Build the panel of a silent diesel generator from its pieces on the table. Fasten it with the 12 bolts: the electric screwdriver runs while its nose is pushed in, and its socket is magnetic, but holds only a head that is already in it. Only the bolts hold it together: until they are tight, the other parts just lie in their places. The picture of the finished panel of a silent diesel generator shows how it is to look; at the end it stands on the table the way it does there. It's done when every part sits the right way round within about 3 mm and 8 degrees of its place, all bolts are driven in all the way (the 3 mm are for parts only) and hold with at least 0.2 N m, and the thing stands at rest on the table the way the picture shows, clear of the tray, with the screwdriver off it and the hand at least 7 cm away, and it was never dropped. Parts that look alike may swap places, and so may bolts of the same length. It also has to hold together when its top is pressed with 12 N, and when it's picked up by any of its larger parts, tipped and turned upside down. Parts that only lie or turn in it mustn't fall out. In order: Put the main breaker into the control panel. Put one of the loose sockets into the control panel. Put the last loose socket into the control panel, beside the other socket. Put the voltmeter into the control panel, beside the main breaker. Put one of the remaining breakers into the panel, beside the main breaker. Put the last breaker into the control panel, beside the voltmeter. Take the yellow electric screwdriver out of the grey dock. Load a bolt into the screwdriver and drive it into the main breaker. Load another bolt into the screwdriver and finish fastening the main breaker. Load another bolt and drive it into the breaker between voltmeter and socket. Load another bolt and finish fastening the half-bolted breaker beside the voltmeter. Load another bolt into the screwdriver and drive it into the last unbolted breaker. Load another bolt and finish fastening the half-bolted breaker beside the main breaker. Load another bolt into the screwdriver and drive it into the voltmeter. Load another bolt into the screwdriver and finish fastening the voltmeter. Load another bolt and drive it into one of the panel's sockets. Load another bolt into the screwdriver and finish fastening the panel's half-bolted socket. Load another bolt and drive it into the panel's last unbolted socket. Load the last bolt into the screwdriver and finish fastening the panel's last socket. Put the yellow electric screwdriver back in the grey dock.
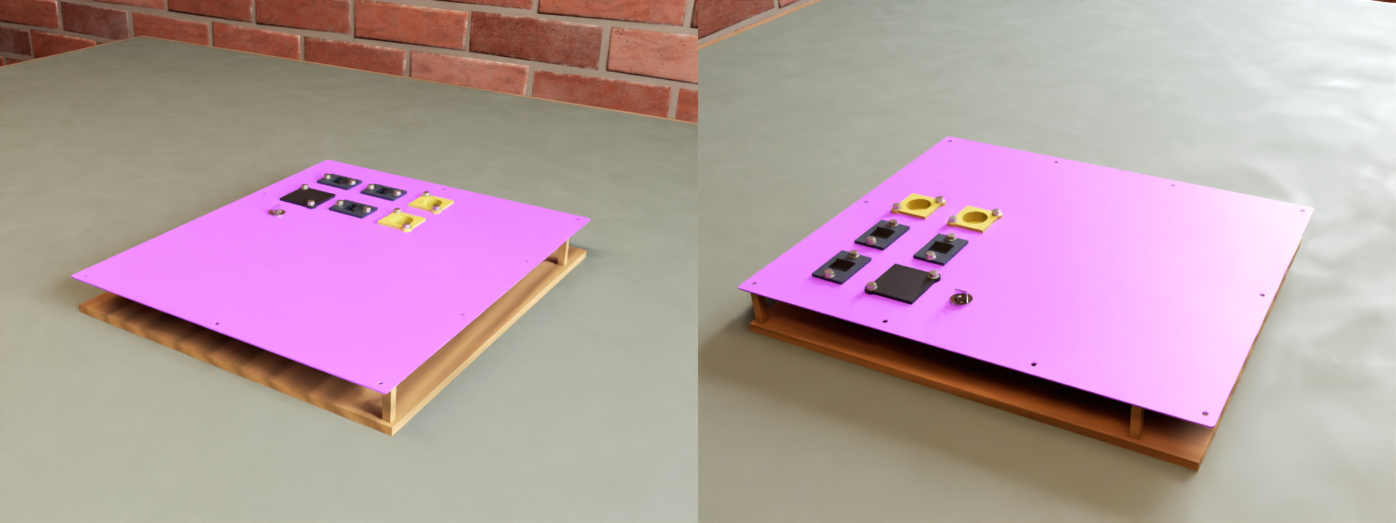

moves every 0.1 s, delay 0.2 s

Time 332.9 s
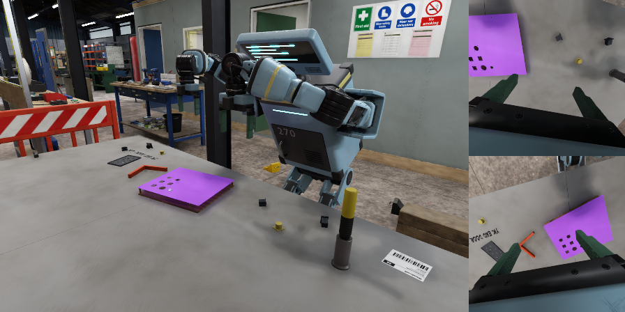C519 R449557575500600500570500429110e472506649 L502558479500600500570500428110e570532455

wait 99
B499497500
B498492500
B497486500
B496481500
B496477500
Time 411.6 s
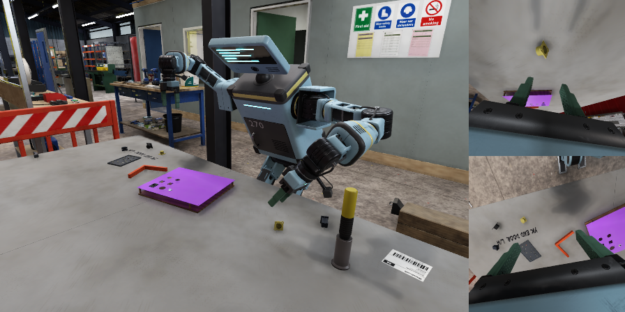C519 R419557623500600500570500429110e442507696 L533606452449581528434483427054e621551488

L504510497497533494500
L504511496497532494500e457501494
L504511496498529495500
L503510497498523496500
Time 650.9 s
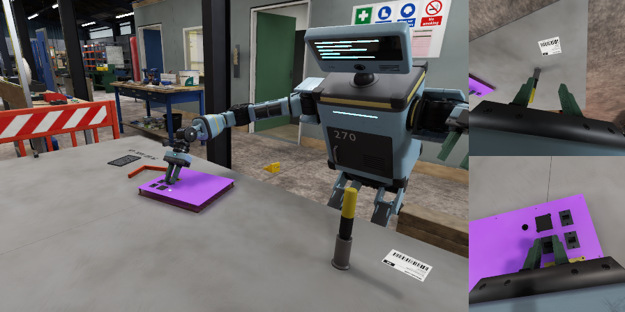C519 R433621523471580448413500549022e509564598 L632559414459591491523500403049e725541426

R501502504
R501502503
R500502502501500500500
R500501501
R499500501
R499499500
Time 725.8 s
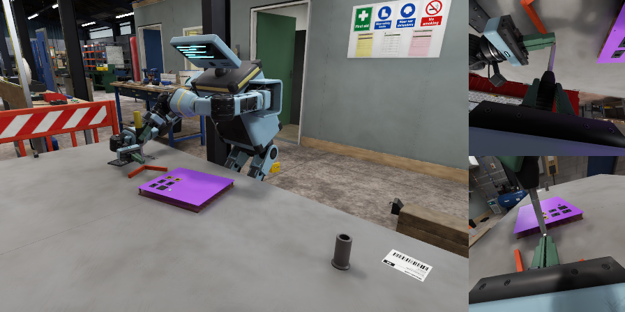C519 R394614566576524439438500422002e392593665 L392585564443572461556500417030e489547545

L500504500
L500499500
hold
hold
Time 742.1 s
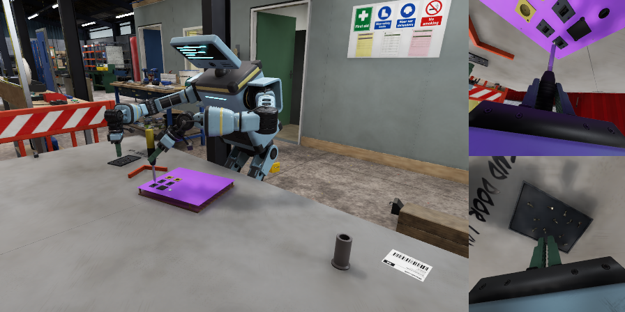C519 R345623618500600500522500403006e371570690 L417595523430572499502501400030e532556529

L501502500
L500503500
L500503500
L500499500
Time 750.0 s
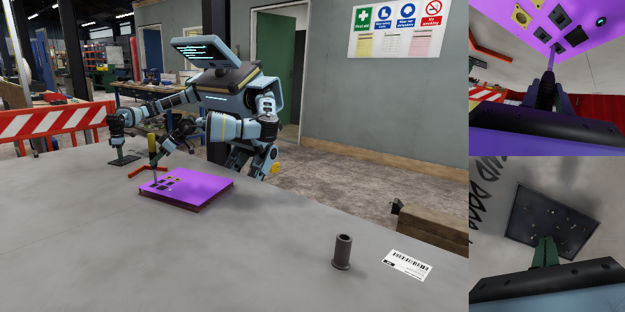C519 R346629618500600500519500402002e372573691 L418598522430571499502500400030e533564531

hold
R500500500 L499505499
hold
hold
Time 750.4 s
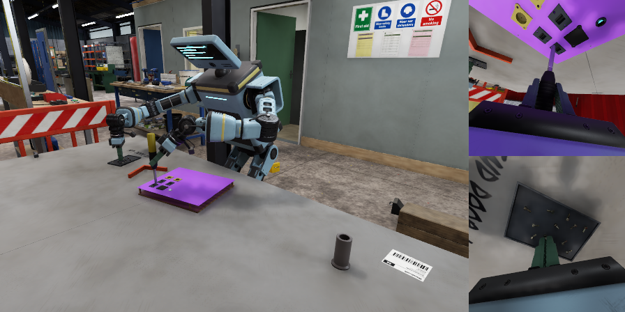C519 R346629618500600500519500402002e372573691 L418599522430571498502500400030e533564531

L499505500
hold
hold
L499505499
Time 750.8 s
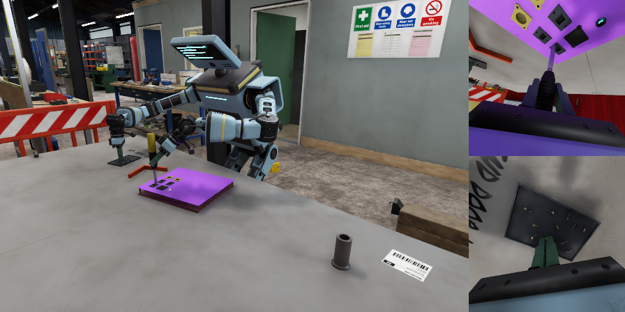C519 R346629618500600500519500402002e372573691 L418599522430571498502500400030e533564531

hold
hold
L499505500
hold
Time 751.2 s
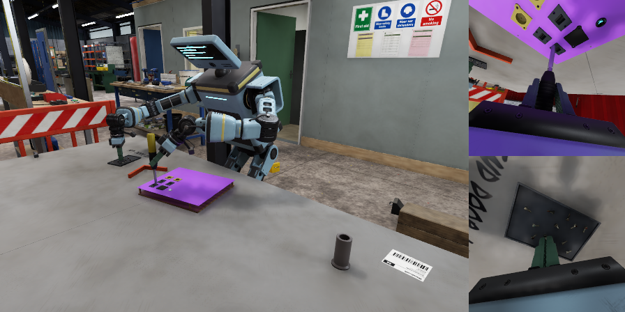C519 R346629618500600500519500402002e372573691 L418599522430571499502500400030e533564531

hold
hold
L499505499
hold
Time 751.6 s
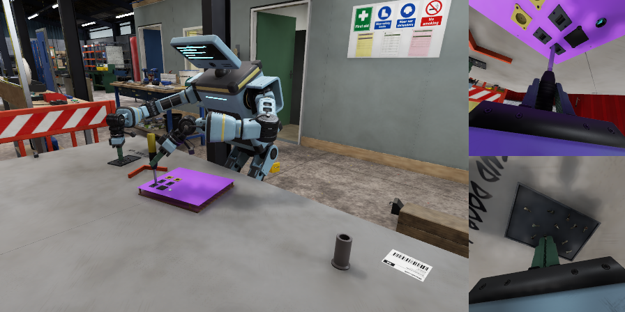C519 R346629618500600500519500402002e372573691 L418599522430571498503500400030e533564531

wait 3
L499503500
L499500500
L499499499
hold
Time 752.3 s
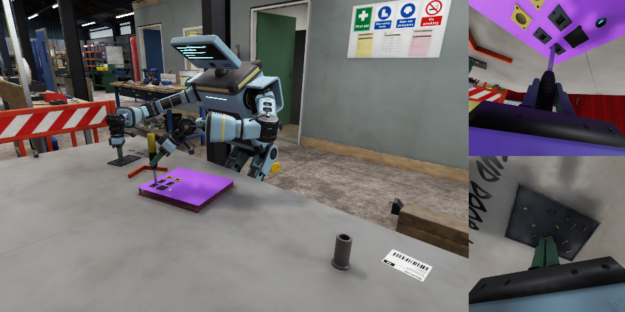C519 R346629618500600500519500402002e372573691 L418599522430571498502500400030e533564531

hold
L499501500
hold
hold
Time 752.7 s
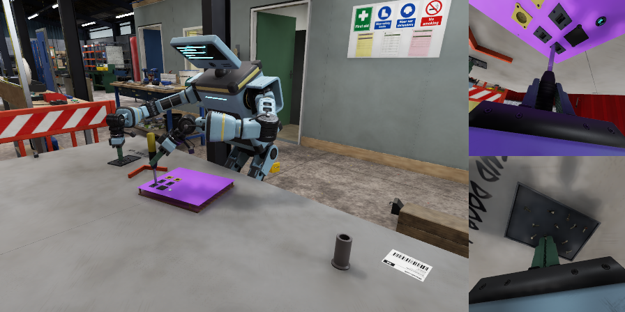C519 R346629618500600500519500402002e372573691 L418598522430572499502500400030e533564531

hold
hold
hold
hold
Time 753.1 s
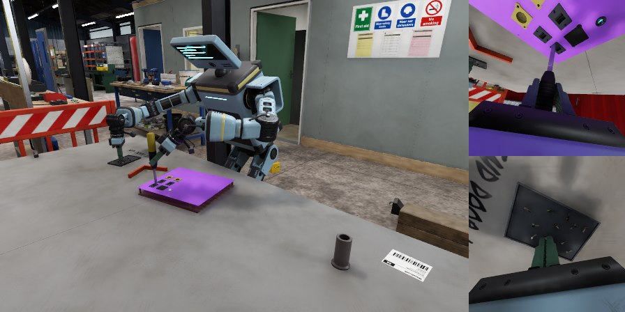C519 R346629618500600500519500402002e372573691 L418598522430572498502500400030e533564531

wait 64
L499498499
R500497500 L498488499
R501493499500500499500 L496476500
R504488497499501497500 L494466504499498501500
R507486494498502494500 L493472510500496500500
R512486488497504489500 L488479516500494501500
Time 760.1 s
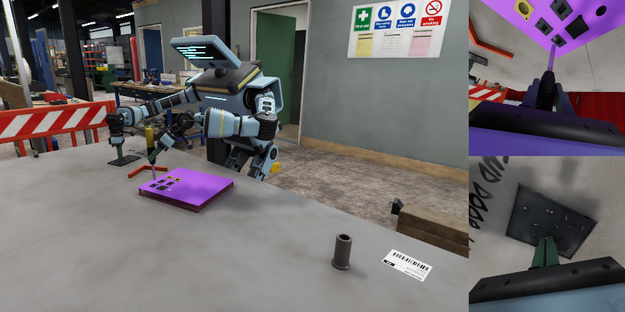C519 R346627618501600500518500402002e372573691 L416592522430572498503500400030e531562530

R518487482495507483500 L484486524500491501500e482492501
R524490474493510477500 L481491532500488500500
R527493470493512473500 L479491537500485500500
R528495469493512472500 L478493540500485500500
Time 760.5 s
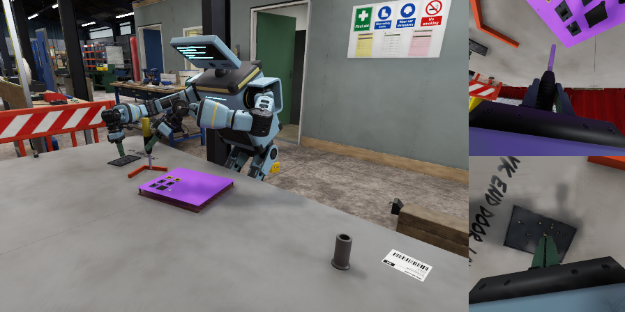C519 R353621611521597493509490401002e372572687 L411584531431571490515500401030e526558530

R528495469492513473500 L478493541500485500500
R528494469493515473500 L478493541500484500500e455494517
R528493469494515472500 L478494540500485500500
R526493470494515472500 L481497534500487501500
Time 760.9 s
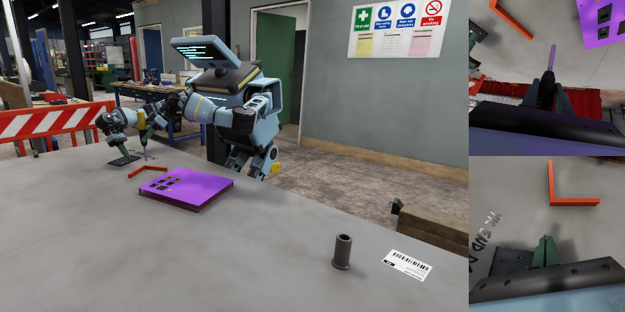C519 R365619597556579475483481403002e376575677 L401581548435572474537500407030e510557534

R525493470495516473500 L485501528500489500500
R523491470496515474500 L490502519499492500500
R522492470496514476500 L494504512499496500500
R521494472497512480500 L498505506500498500500
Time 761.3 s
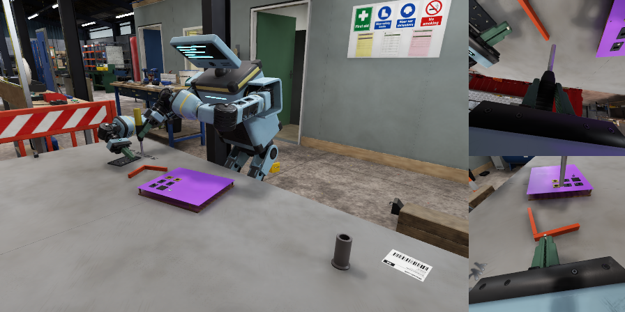C519 R375616586574552457457486411002e382582671 L394581561441572463553500415030e492556543

R521495475498509486500 L500504501
R521497479499505492500
R519500483500503496500 L501500500
R517501486
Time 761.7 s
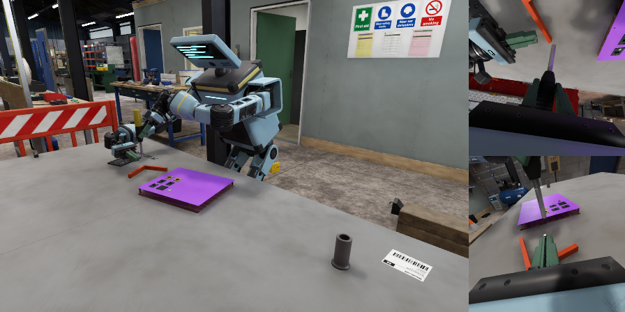C519 R386613572576525441439499421002e388589668 L392583564443572460557499418030e488557546

R514501489
R510501492
R506501496
hold
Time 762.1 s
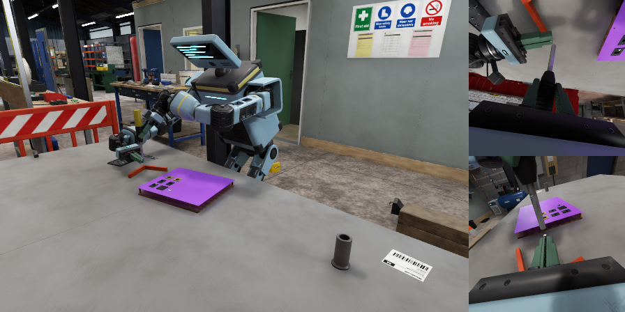C519 R392613567576523439437500422002e391592665 L392583564443572460557499418030e488557546

hold
hold
hold
hold
R500500500
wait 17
L500501500e501498498
L501503500
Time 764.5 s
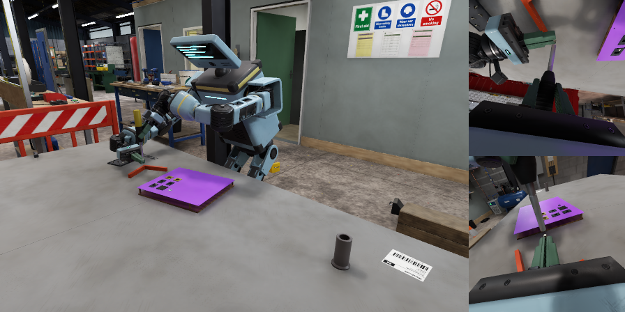C519 R394613566576524439438500422002e391592665 L392583564443572460556499417030e488557546

L501503500
L501502500
L501504499
L501504499
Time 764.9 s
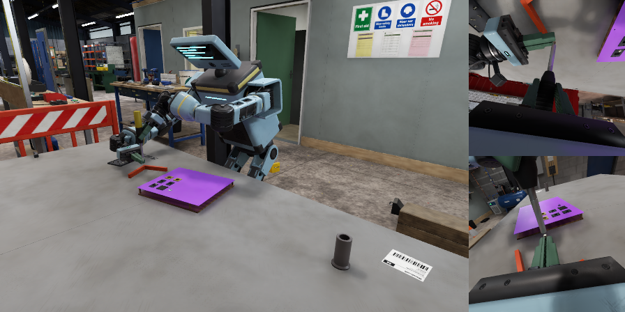C519 R394613566576524439438500422002e391593665 L392584564443572460556499417030e488557546

L500504500
L500504501
L500505501
L500498500
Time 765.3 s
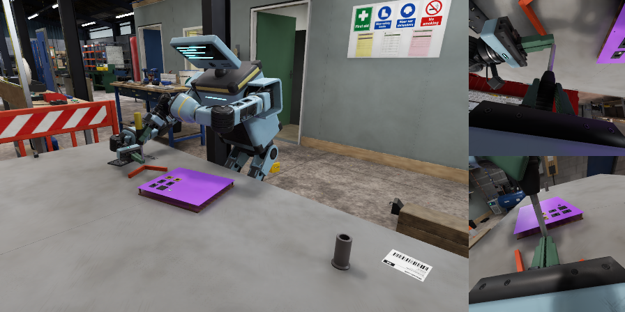C519 R394613566576524439438500422002e391593665 L393586564443571460557499418030e489558546

L501497500
hold
hold
hold
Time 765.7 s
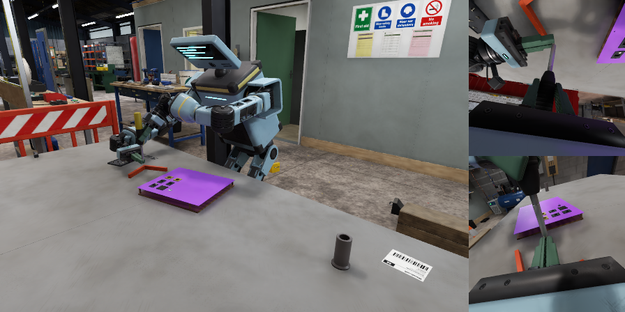C519 R394613566576524439438500422002e391593665 L393586564443571460556499417030e489558546

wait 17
L500500501500501500500
L500500501500504500500
L500500501500507500500
L499499501500511500500
L499500501500514500500
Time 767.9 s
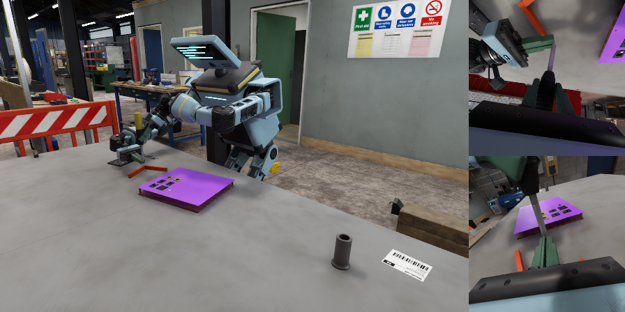C519 R394613566576524439438500422002e391593665 L393586564441572463553499415030e489559545

L499500500500516500500
L500499501500517500500
L501498501500518501500
L501499501500518500500
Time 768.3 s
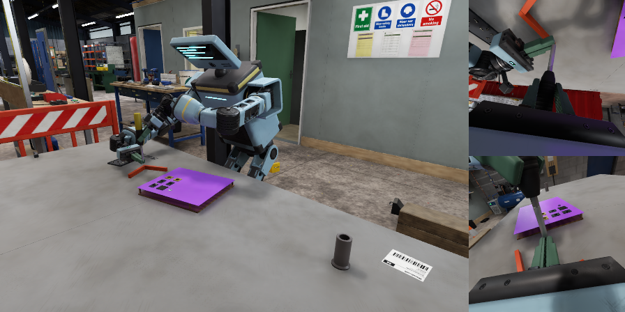C519 R394613566576524439437500422002e391593665 L392586565434572477533499406030e494559542

L500499501500518500500
L500500502500518500500
L500500502500518500500
L501500502500518500500
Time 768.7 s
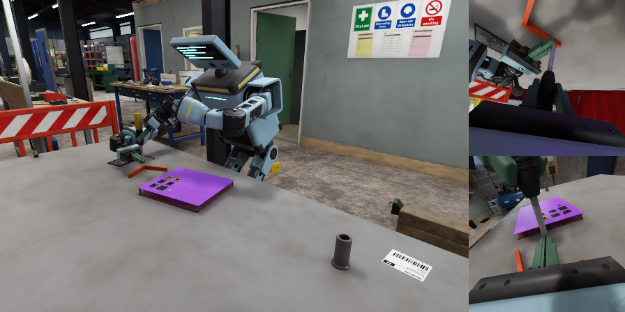C519 R394613566576524439437500422001e391593665 L392586565430571496505500400030e500560539

L501500501500517500500
L501501501500517500500
L501501501500518500500
L501500501500518500500
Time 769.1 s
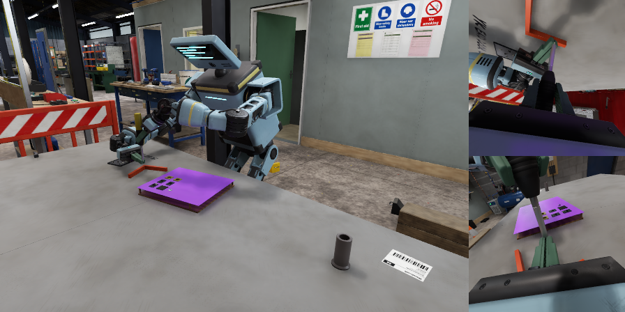C519 R394613566576524439437500422001e391593665 L392586566432571515478500402030e503560537

L501500501499518500500
L501500502499518500500
L501500501500518500500
L500500501500512500500
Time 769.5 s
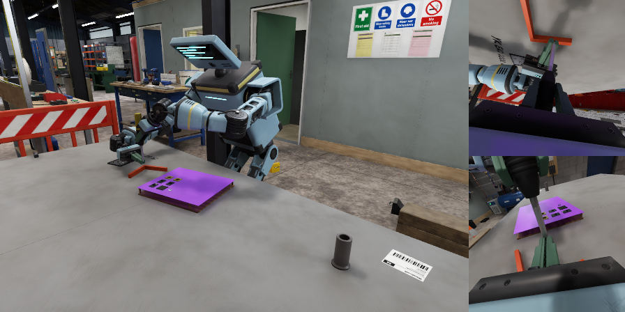C519 R394613566576524439437500422002e391593665 L392587566438571533452500412030e502562538

L500500500500498500500
L500500500500488500500
L500499499500487500500
L500499499500491499500
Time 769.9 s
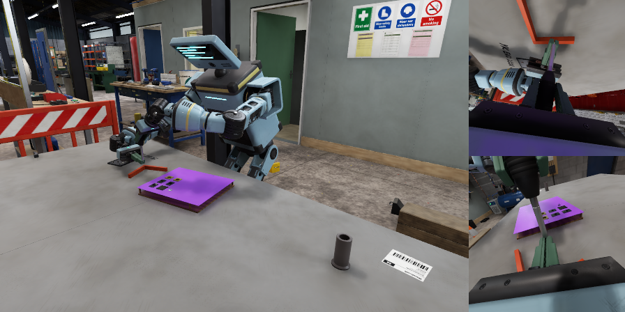C519 R394613566576524439438500422001e391593665 L392587567441571538445500416030e500562539

hold
L500500500500499500500
hold
hold
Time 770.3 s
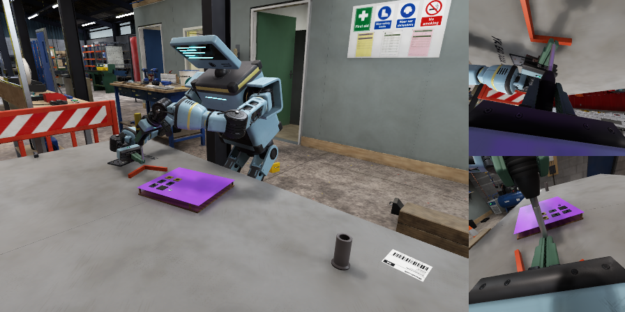C519 R394613566576524439438500422002e391593665 L392587566437571531455500411030e502562538

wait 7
R500500500500500500514
R500500500500500500508
hold
hold
hold
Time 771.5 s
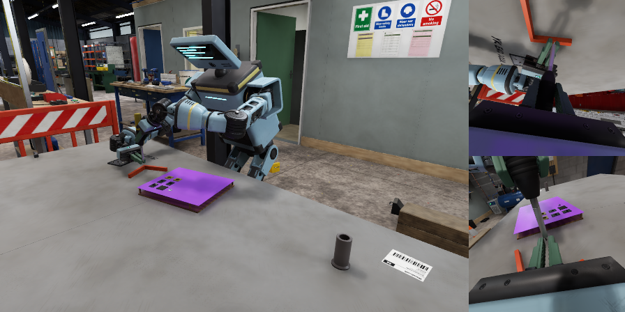C519 R394613566576524439438500422009e391593665 L392587566438572531455500411030e502562538

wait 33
R499500501
R496499503 L501497500
R492497507 L501496498
R487495511 L503495493500498500500
R484495514500498502500 L506495486500496500500
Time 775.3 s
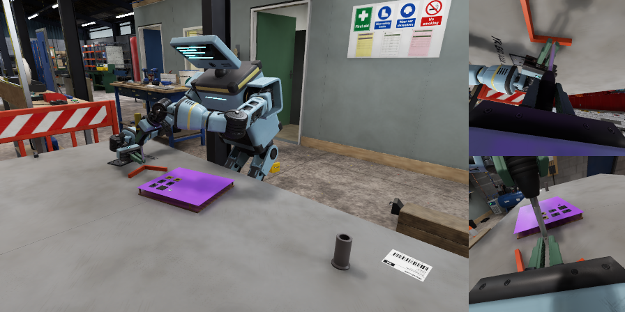C519 R393613566576524439438500422009e391592665 L392586566438571531455500411030e502562538

R481496518500495505500 L510497476500494501500
R481498521500492510500 L513500468500491501500
R481501523500488516500 L516504461500489500500
R480503524500484521500 L519506457500488500500
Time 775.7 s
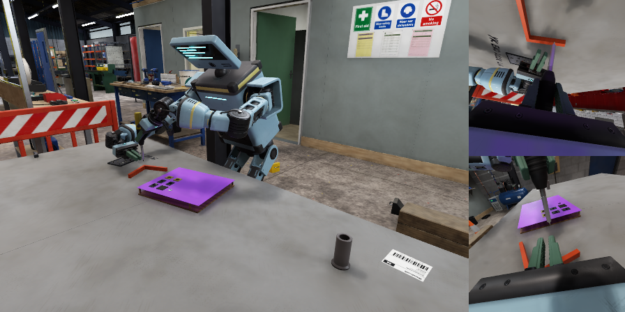C519 R386611572577527442440498420009e387589668 L395585560436571528460500408030e506561536

R480504525501481524500 L521507453500487500500e528499491
R481505525501480526503 L522506453500487500500
R480506526501479526503 L521504454500487500500
R480506526501479526496 L519504458500488500500
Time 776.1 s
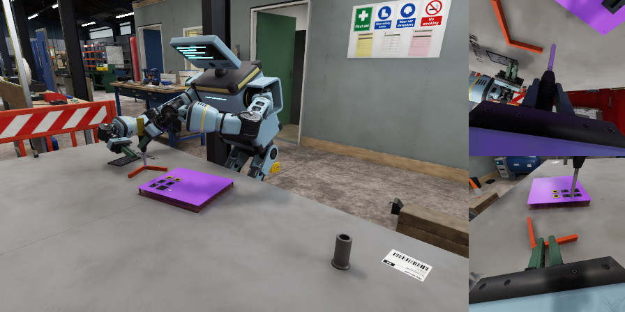C519 R377612583577550460463483409009e382580666 L403588541432571516478500403030e517562533

R479505525500479526500 L517505462500489500500
R478505525500479527500 L515507469500491500500
R478504525501480526500 L510507480500494501500
R477503524501480526500 L506507489500497501500
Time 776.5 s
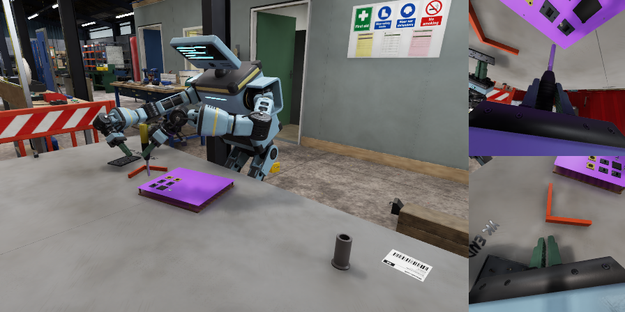C519 R368615594560578482502476403007e378572668 L411590522430571503496500400030e526562531

R476503523500480526500 L503505495
R477504522500481524500 L501502499e501497500
R480506518501484521500 L500500501
R485509513501487516500
